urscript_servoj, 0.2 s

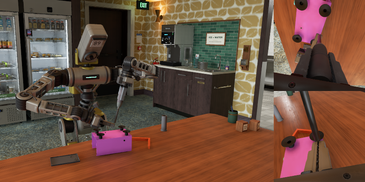R joints 67 49 -90 108 -65 16 -55, 450 -14 934, 26 88 -39, 96 -24 9, 2. L joints 98 29 -77 93 -76 90 150, 450 41 1088, 2 -29 -96, 99 -12 5, 32. Torso joints 409. Base. Camera 1692 -629 1411, -83 52 -20, 53 85 2
servoj([1.1619, 0.8566, -1.5648, 1.8844, -1.1297, 0.2852, -0.9577]) # right
rq_move(251) # right
servoj([1.7055, 0.4984, -1.3414, 1.6278, -1.3330, 1.5753, 2.6226]) # left
rq_move(182) # left
set_torso([0.409])
set_base([0.000, 0.000, 0.0000])

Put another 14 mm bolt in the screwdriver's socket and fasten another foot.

servoj([1.1557, 0.8559, -1.5534, 1.8875, -1.1217, 0.2837, -0.9666]) # right
rq_move(255) # right
servoj([1.6974, 0.4984, -1.3448, 1.6312, -1.3348, 1.5679, 2.6220]) # left
rq_move(204) # left
